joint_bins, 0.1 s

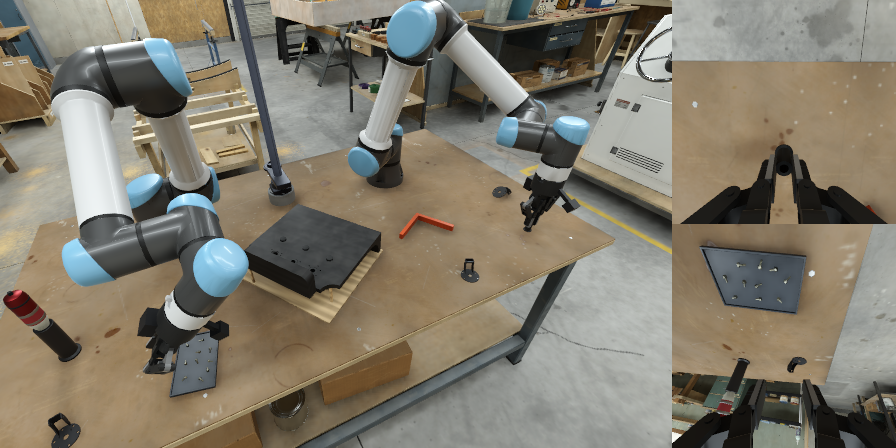R joints 2 24 93 100 127 104, 620 -415 163, -22 -62 -76, 98 -17 -14, 40. L joints -33 18 108 126 90 -33, 590 605 91, -2 0 -100, 0 -100 0, 16. Camera 1076 -218 724, -72 29 -63, 41 91 -5

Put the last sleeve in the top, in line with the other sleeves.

134 126 131 131 133 120 120 129 128 125 124 127 128 0
